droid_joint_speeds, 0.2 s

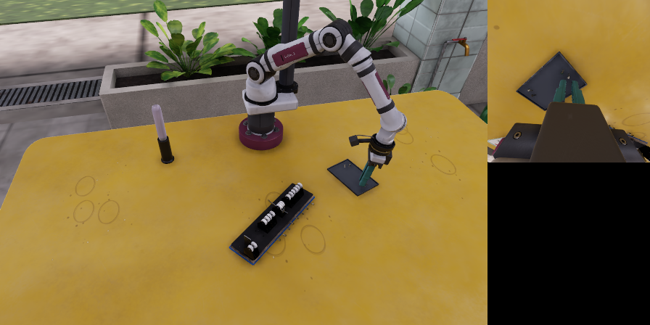R joints -41 49 89 -20 57 -37, 331 266 34, -6 -12 -99, 91 -41 0, 11. Camera 1053 -237 860, -73 11 -68, 18 98 -2

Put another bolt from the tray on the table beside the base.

[0.04, -0.02, 0.11, 0.17, -0.24, 0.01, 0.86]
